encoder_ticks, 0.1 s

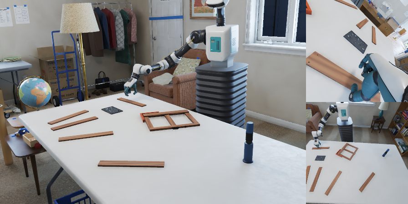R joints 2 50 91 44 -53 10, 459 -520 56, 0 0 -100, 99 -13 0, 30, tips 15 16 107, 16 78 107, 6 43 75, -10 40 66, -21 39 60. Torso joints 345. Base. Camera 2090 1073 692, -73 -62 -29, -63 77 -4
2068,2621,3082,2549,1441,2167,30,15,16,107,16,78,107,6,43,75,-10,40,66,-21,39,60,345,0,0,2048

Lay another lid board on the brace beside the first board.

2074,2610,3064,2553,1449,2143,30,15,16,107,16,78,108,6,43,74,-10,40,66,-21,39,60,345,0,0,2048
